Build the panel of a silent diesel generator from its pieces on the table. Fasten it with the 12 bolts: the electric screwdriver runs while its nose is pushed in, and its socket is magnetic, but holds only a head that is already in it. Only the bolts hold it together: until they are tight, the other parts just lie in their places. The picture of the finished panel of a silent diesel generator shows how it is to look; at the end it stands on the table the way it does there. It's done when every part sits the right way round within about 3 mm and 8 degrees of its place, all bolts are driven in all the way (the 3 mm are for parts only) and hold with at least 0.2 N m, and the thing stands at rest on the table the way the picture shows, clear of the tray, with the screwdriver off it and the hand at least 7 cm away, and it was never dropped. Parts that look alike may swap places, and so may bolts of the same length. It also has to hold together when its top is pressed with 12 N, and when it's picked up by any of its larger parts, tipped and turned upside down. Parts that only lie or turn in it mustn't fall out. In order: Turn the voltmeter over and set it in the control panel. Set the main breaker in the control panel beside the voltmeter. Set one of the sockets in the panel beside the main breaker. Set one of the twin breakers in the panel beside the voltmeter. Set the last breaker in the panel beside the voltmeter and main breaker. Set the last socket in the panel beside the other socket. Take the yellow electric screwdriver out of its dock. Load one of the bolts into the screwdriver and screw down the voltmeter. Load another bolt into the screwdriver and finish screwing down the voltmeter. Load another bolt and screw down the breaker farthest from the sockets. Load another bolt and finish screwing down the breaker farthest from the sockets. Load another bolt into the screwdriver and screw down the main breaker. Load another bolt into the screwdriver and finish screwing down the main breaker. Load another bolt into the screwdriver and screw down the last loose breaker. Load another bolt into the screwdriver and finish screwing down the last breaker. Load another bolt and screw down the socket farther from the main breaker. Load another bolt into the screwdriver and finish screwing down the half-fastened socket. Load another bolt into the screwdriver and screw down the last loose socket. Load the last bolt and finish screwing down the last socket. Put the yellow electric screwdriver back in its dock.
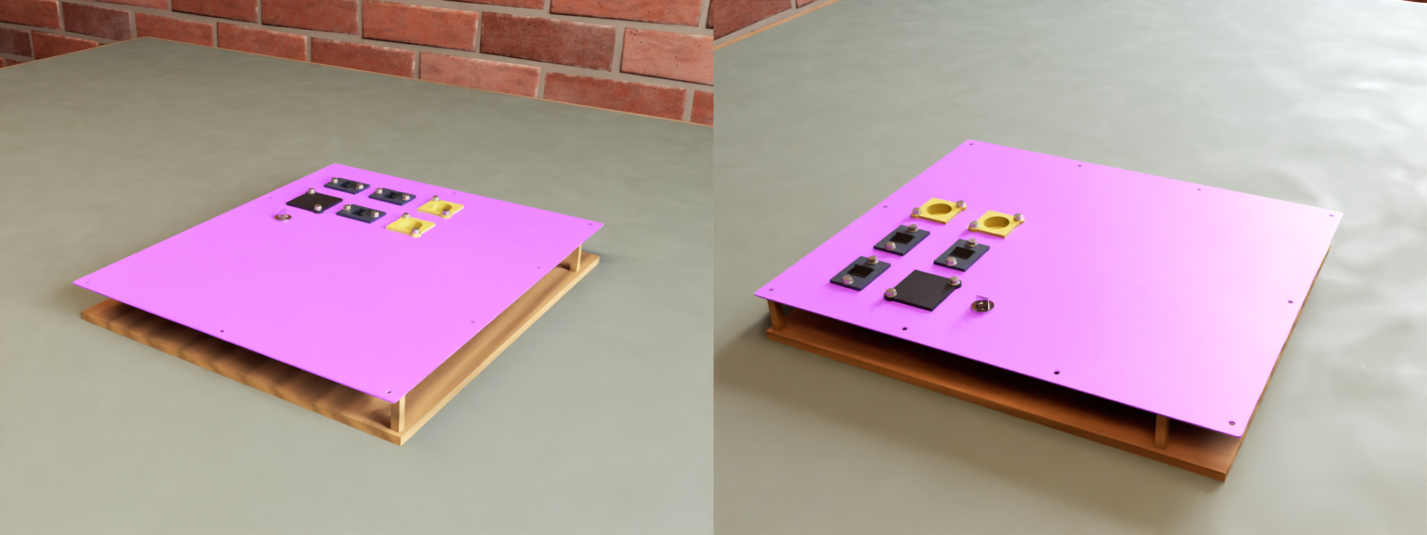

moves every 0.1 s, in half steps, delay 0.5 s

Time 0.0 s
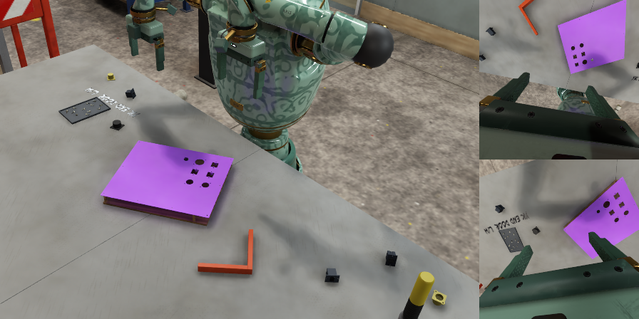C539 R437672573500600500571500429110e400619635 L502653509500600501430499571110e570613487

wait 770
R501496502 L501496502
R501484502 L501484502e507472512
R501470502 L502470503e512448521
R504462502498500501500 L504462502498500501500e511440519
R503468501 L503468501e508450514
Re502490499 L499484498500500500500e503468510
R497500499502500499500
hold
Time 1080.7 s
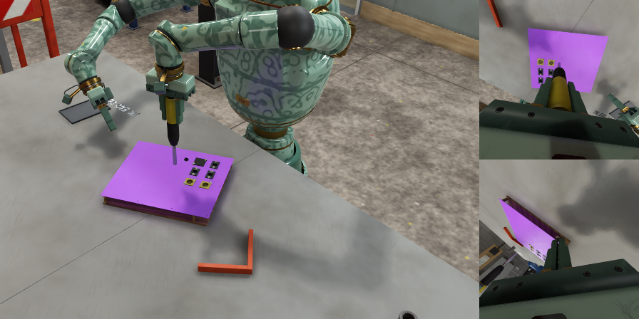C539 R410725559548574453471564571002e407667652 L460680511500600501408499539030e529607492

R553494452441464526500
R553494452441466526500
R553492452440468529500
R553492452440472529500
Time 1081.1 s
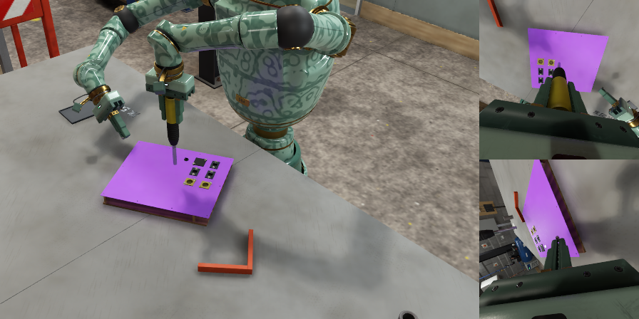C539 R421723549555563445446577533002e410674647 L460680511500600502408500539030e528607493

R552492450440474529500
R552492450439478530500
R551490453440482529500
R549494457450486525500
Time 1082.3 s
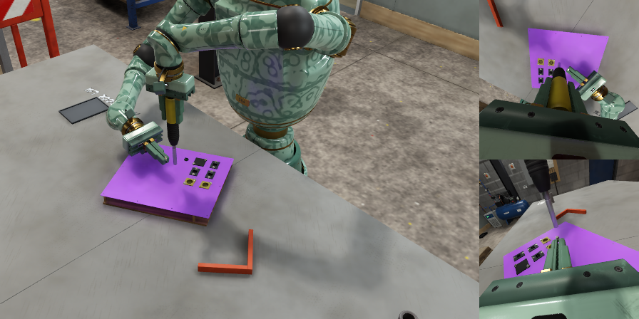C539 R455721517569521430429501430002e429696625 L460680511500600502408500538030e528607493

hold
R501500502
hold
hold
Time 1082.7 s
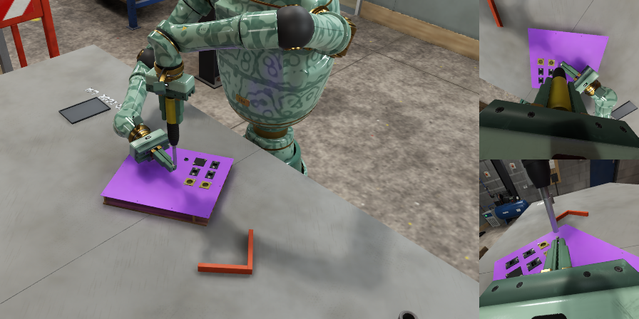C539 R460722512569520430429499430002e432698621 L460680511500600502408500538030e528607493

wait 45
L499500505
L496502509
L496502509
L498502508
R501498502 L499504505
L499504503
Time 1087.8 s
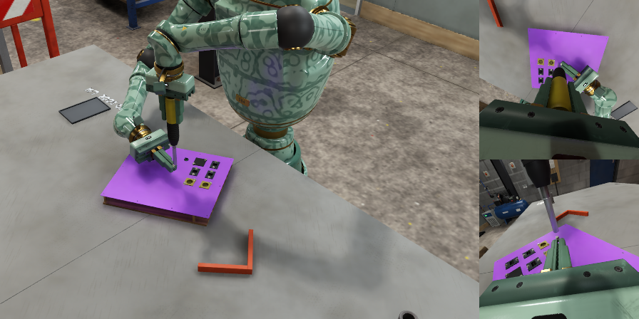C539 R460722512569520430429499430002e432698621 L460681511500600502408500538030e528607493

L501504502
L501496502
hold
hold
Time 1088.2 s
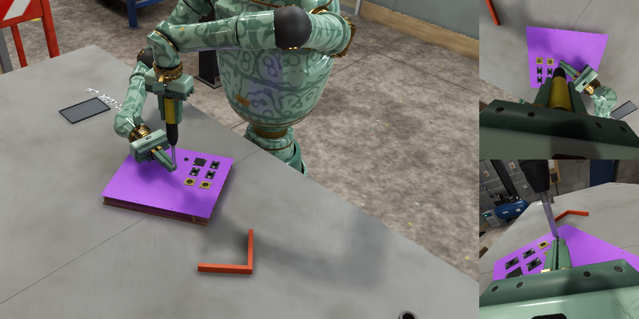C539 R460722512569520430429499430002e432698621 L459682512500600501408500538030e527608493

hold
hold
hold
hold
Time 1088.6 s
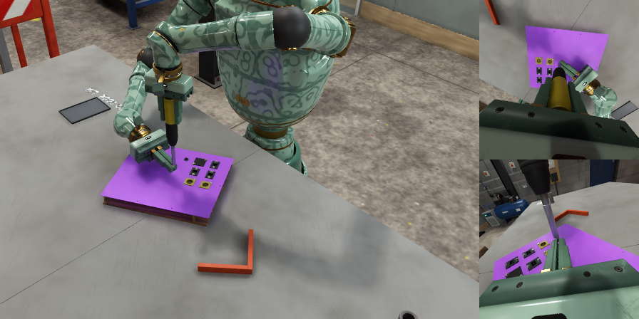C539 R460722512569520430429499430002e432698621 L459682513500600501408500538030e527608493

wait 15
L500498500
L499500498
L499498498
L500498500
L503498501
hold
L504498502
hold
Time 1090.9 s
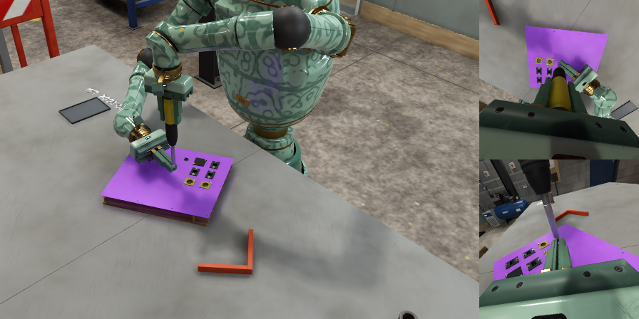C539 R460722512569520430429499430002e432698621 L459682512500600502408500538030e527608493

L501500502
L500500500500508500500
L500498500500524500500
L501498502500536500500
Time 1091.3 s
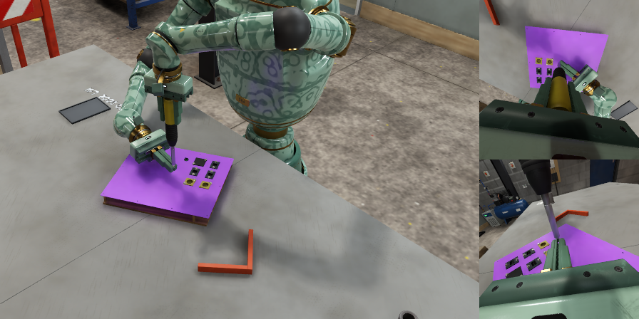C539 R460722512569520430429499430002e432698621 L459682512500600502408500538030e527608493

L501498502500538500500
L501498502500538500500
L501500502500538500500
L502500499500538500500
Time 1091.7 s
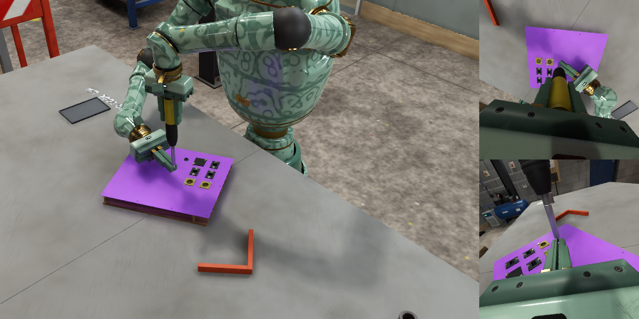C539 R460723512569520430429499430002e432698621 L459682512500600502409500541030e527608493

L502498499500538500500
L502498499500538500500
L501498502500538500500
L501498502500538500500
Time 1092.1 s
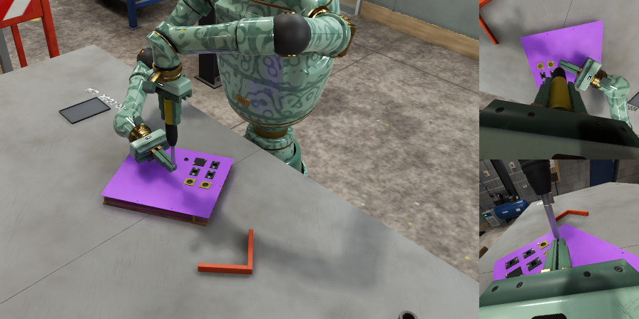C539 R460722512569520430429499430002e432698621 L459682513501600501421500561030e527611492

L501498502500538500500
L501498502500538500500
L501498502500538500500
L500498500500538500500
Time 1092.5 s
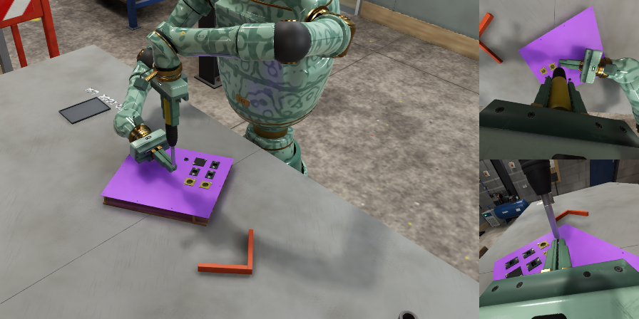C539 R460722512569520430429499430002e432698621 L459682513501600501445499584030e527614490

L500498500500538500500
L503498501500528500500
L503498501498514501500
hold
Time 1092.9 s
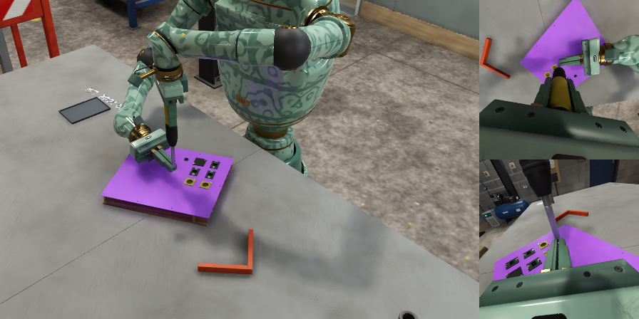C539 R460722512569520430429499430002e432698621 L460682513501600501468499595030e527618489

L500498500500500500500
hold
hold
Le499508498
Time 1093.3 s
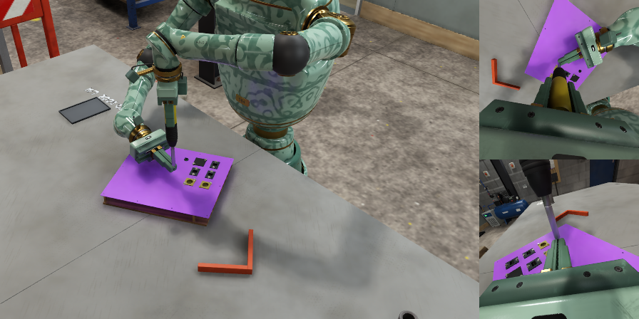C539 R460722512569520430429499430002e432698621 L460683513502600501497499600030e527620488

hold
hold
hold
hold
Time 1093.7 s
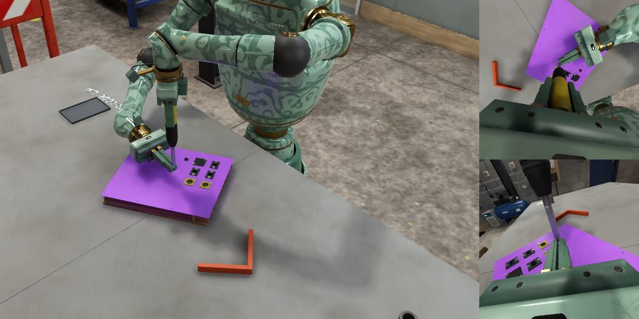C539 R460722512569520430429499430002e432698621 L460683513502600501499499600030e527621488

hold
hold
L501498502
hold
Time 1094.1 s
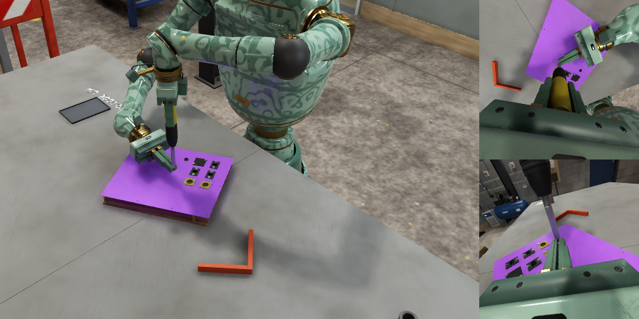C539 R460722512569520430429499430002e432698621 L460683513502600501499499600030e527622488

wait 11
R501498502500500500514
R501500502500500500508
hold
hold
R500498500
hold
hold
hold
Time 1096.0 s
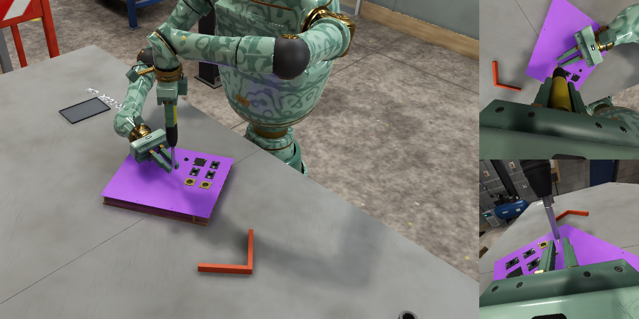C539 R460722512569520430429499430010e432698621 L460683513502600501499499600030e527622488

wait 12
R499498503
R495496508
R487494517
R474492530
R459486541500500500503 L503494501
R449480551 L504490500
R445474556500500500511 L513488499
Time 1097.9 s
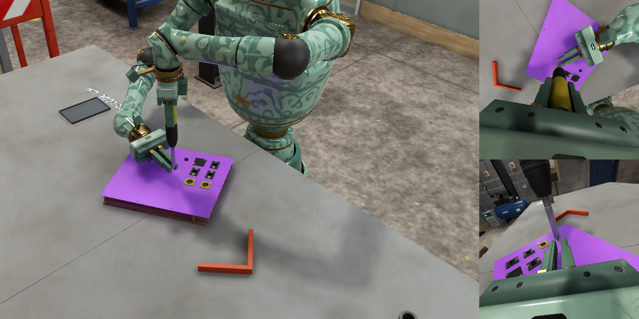C539 R459722512569520430429499430009e432698621 L460683513502600501499499600030e527622488

R444468559 L535494496
R444462559498498501511 L553500492
R446460558 L563506488
R445460556499500498511 L560510487
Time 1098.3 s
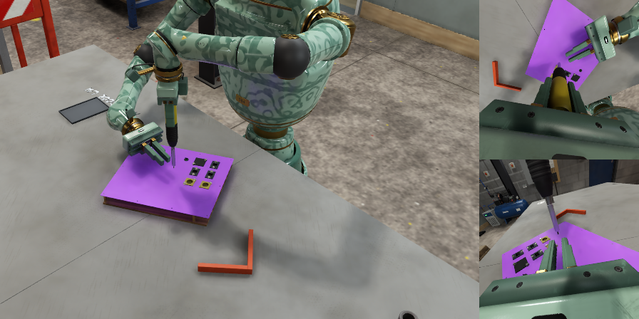C539 R454721518568521430428500430012e428696627 L460683513502600501499499600030e528622488

R447462555 L548518490
R448462554500498500508 L531526493
R451464550 L517534497
R455468546500500500506 L509534499
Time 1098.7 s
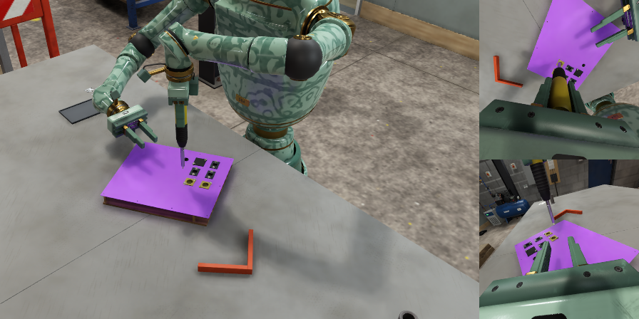C539 R440713532568521430429499430034e422692638 L468682511501600500499500600030e534621485

R464474538499500498500 L503526501
R474478527 L501516502
R482486517
R490492511 L501500502
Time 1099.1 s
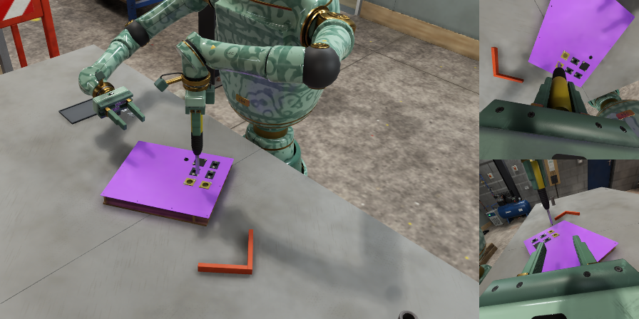C539 R428705544568521430429499430053e417686648 L477687509501600501499499600030e543623481

R497496507
R499498503500500500504
hold
R500498500500500500497
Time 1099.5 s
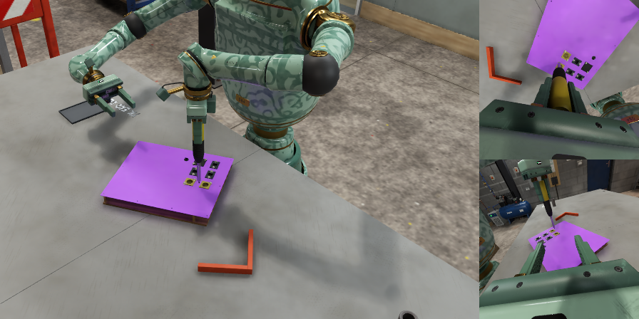C539 R420700551568520430428499430059e415681654 L478693509502600501499499600030e543627480

hold
R503500501
R503500501
hold
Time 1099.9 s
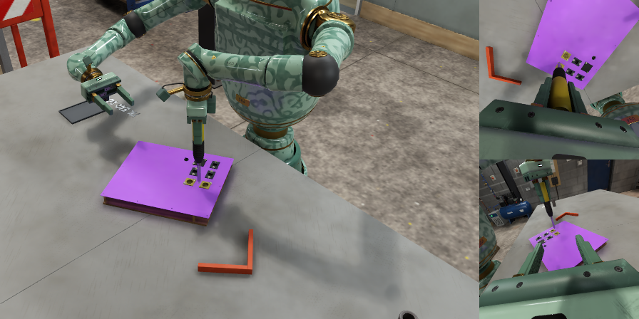C539 R419699552569520430429500430063e414680655 L478693509502600501499499600030e543627480

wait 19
L503502501
L504506500
L504508500
L504506500
L503506501
L503506501
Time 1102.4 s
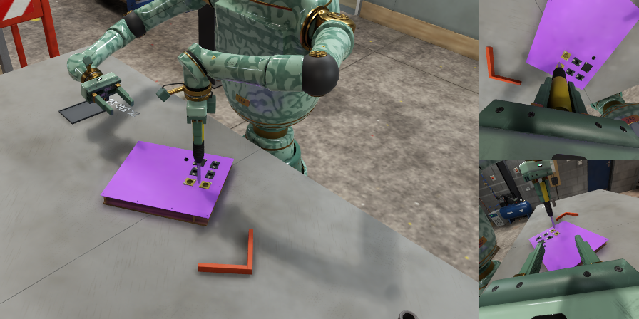C539 R419700552569520430429500430060e415680655 L478693509502600501499499600030e543627480

L503506501
L503506501
L501504502
L500504500
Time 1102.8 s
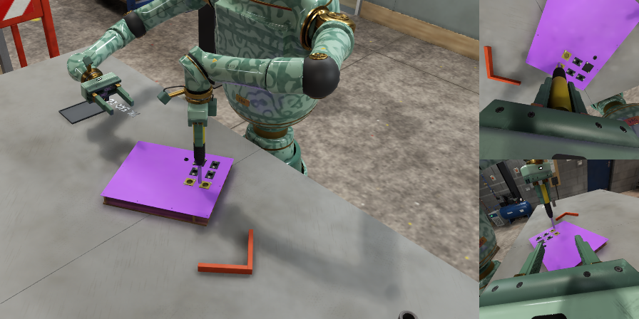C539 R420700552569520430429500430060e414680655 L478695509502600501499499600030e544628480

L500498500
hold
hold
hold
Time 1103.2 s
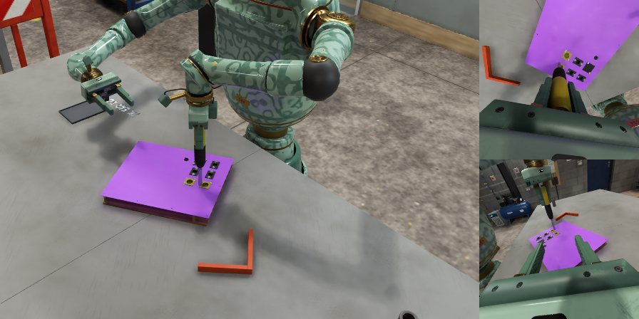C539 R419700552569520430429500430060e415680655 L479697509501600501499499600030e544630480

hold
hold
hold
hold
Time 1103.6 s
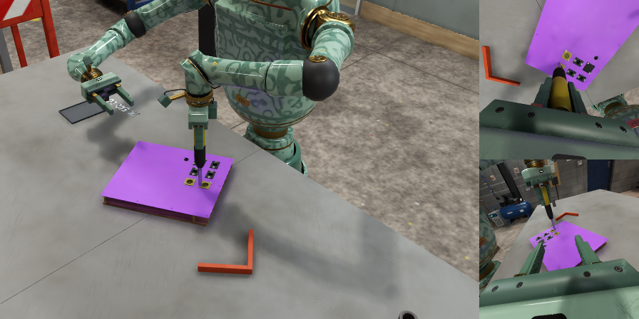C539 R419700552569520430429500430060e415680655 L478697509502600501499499600030e544630480

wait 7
L501500502
L500504504497500499500
L500508507496500498500
L499510505496500498500
L500510504498500497500
L501508502499500498500
L501510502499500498500
L501510502499500498500
